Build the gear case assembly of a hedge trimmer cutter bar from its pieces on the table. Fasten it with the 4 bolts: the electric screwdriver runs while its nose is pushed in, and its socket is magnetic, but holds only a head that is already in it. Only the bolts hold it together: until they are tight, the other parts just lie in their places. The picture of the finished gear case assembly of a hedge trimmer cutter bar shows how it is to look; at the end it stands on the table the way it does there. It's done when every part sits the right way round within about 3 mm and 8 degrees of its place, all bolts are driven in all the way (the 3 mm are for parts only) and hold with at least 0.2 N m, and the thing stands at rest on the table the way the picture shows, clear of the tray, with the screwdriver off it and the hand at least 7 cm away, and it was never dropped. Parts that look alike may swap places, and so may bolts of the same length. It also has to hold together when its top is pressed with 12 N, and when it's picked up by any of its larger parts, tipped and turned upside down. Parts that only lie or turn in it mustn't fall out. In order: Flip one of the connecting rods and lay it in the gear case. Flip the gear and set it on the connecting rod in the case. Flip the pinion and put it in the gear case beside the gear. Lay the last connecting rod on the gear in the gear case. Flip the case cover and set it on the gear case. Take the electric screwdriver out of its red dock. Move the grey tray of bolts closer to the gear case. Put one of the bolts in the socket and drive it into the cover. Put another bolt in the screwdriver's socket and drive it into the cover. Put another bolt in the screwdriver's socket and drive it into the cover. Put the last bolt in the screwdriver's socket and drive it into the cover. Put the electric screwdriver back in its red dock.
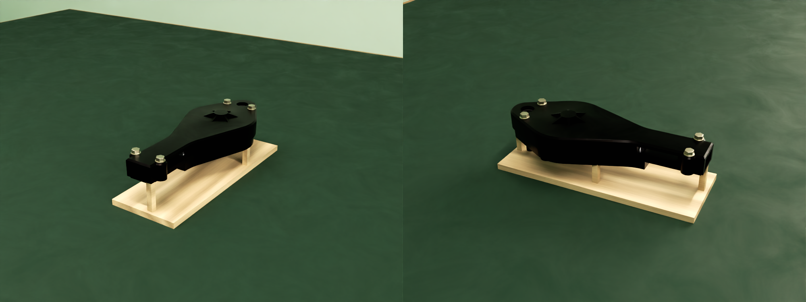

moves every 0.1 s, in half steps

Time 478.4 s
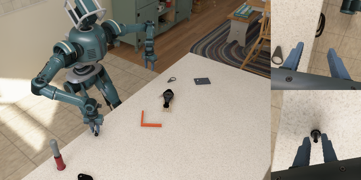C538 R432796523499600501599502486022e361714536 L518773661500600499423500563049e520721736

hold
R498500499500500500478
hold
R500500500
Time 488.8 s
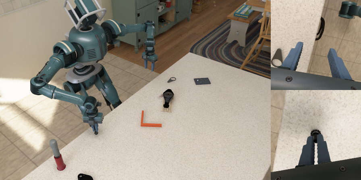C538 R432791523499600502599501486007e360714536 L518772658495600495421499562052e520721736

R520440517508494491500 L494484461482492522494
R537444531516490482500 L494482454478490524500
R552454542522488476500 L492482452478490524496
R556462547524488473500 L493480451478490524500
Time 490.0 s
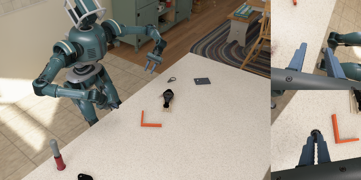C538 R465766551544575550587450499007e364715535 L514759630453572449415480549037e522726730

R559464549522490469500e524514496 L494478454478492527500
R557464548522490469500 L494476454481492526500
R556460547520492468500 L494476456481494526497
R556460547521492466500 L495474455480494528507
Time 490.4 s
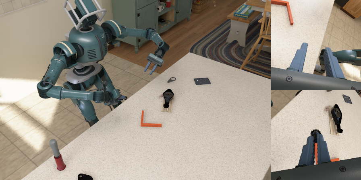C538 R475759560553558562575434496007e370719535 L513755621445557439417472548034e523732726

R554460546521494466500 L495476455480494528500
R554460546521494466500 L495476455482494529500
R554460546520494465500 L496476457482494529497
R553462547520494465500 L496476457482496529507e498524473
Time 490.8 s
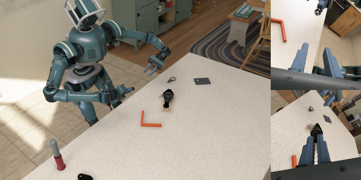C538 R488749570562530572555417488007e376727535 L512749611437533429423460550031e522738720

R551462546520494465500 L499474457481496526500
R548462544520494468500 L498472454481496526500
R545466538519496470500e543542515 L495474452482496529496
R534474529515498476500 L490476451483496527500
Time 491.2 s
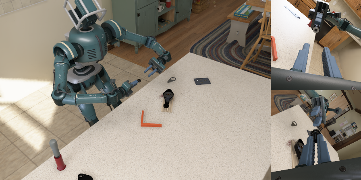C538 R498741579563506577536409478007e385736538 L511744601435511425430452553027e522744713

R522482518510498485500 L486478451485496524500
L478484456490496515500
L476492463495498508500
R500500500 L479496473
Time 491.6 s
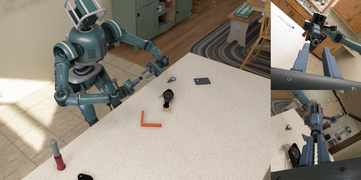C538 R499740581563501578532408475007e388739539 L507741592436500423434449555027e520749706

L486498482
hold
hold
hold
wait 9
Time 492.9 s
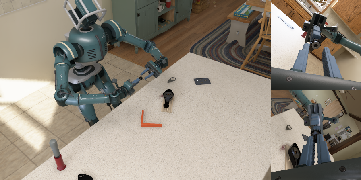C538 R499740581563501578532408475007e388739539 L505741591436500423434449555027e520750704

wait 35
L498500499
L494500494
L492500490500498500500
L490498486
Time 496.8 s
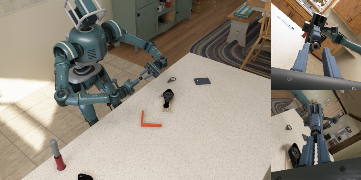C538 R499740581563501578532408475007e388739539 L504741589436500423434449555027e520750703

L488500485500498500500
L490500486500498500500
L495500490
hold
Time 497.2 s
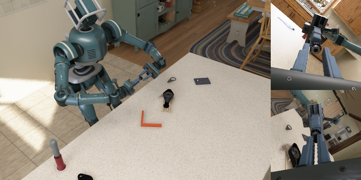C538 R499740581563501578532408475007e388739539 L502741587437500422433449554027e520750701

hold
L500500500500500500473
hold
hold
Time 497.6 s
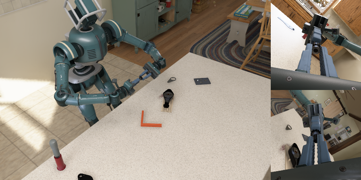C538 R499740581563501578532408475007e388739539 L502741587437500422433449554017e520750701

hold
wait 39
R500500500500500500517
hold
hold
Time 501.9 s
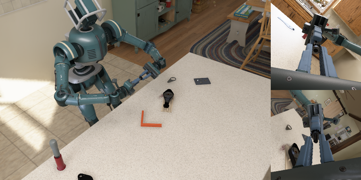C538 R499740581563501578532408475019e388739539 L502741587437500422433449554016e520750701

hold
R497500498 L504500505
R493500493 L512500515
R486500484 L520504524499500494500
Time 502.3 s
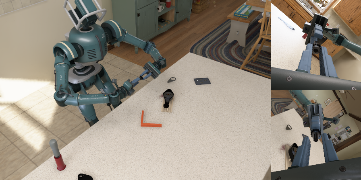C538 R499740580563501578532408475024e387739539 L503741588437500422433449554016e520750702

R480500476 L527510531497504482500
R472502466 L528516527498508470500
R464506463498500503500 L526520519499508464500
R459512464494502510500 L521520511498508461500
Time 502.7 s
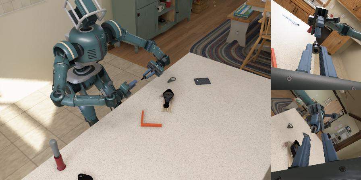C538 R493740574563502578533409476024e382738539 L509744593435510425427463558016e521747705

R455516470488502516500 L521520511498508461500
R457518475484504521500 L521518511497510463500
R460520484484504525500 L522520514497510463500
R464522489484504525500 L522520514497510463500
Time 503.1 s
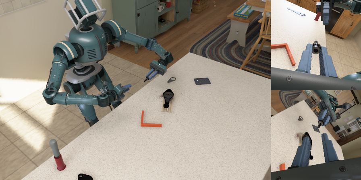C538 R484744569564518575545412484024e373731537 L514748596435527429424485563016e523743704

R463524491484502525500 L525520513497510463500
R463524491485502524500 L523520512497512463500
R463522491485504524500e473462497 L520520513497512463500
R461522490484504525500 L520520513499514464500
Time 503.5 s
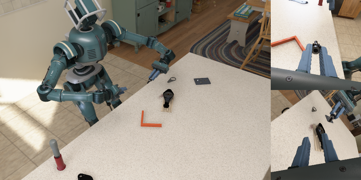C538 R478749567561535571558419491024e367724536 L518752598438541432427504568016e525740704

R461520490484504525500 L522520514499516464500
R463522491484504525500 L523520512501516465500
R463520491483504523500 L523518512500518467500
R460522492483504523500 L520518513500520467500
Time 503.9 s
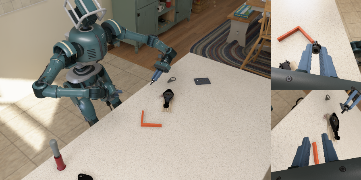C538 R470753565555553564571430497024e362719536 L523756601444556439439521576016e526736702

R463522491483506523500 L520520513501520468500
R464522489482506524500 L522518514501520468500
R461520490482506524500 L524518515501522468500
R461518490483506523500 L524518515503522469500
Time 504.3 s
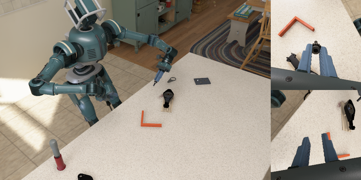C538 R462758563547569554582443502024e358715537 L527760604450568447457534584016e527733700

R461520490483506523500 L525518513505524470500
R461520490483508523500 L525518513505524470500
R460520489482508522500 L522518514504526472500
R460518489482508522500 L521518516504526472500
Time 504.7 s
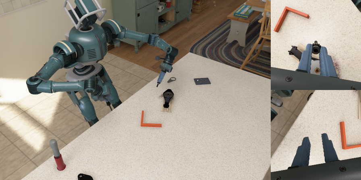C538 R454763561538582543590457503024e355713537 L533764606458580457480538590016e528731698

R461518487481508523500 L524518515505528473500
R461518487482508522500 L525518516507528474500
R460520489482508522500 L525518516509528475500
R460518489482508522500 L523518517509528475500
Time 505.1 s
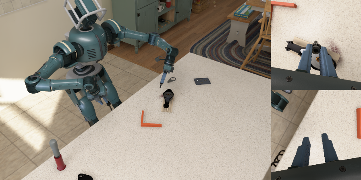C538 R444767558525593528596474502024e354712538 L538768610468590470510535593016e528729695

R461518487482508522500 L522516514509530478500
R461518487482508522500 L523516512509530478500
R459518486482508522500 L525516513511530479500
R460516489480508520500 L524516515511530479500
